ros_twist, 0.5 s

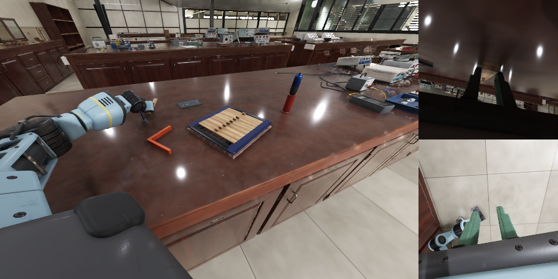R 300 -440 15, -1 0 -100, -34 -94 0, 31. L 594 779 16, 57 55 -61, -71 71 -2, 24. Base. Head 38 39. Camera 232 53 390, 62 48 -62, 62 -79 0

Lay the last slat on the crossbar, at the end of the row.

right_twist: {linear: {x: 0.000, y: 0.000, z: 0.000}, angular: {x: 0.00, y: 0.00, z: 0.00}}
right_gripper: {position: 0.031}
left_twist: {linear: {x: -0.108, y: -0.100, z: -0.001}, angular: {x: 0.00, y: 0.00, z: 0.00}}
left_gripper: {position: 0.000}
cmd_vel: {linear: {x: 0.000, y: 0.000}, angular: {z: 0.000}}
head: {pan: 0.00, tilt: 0.00}
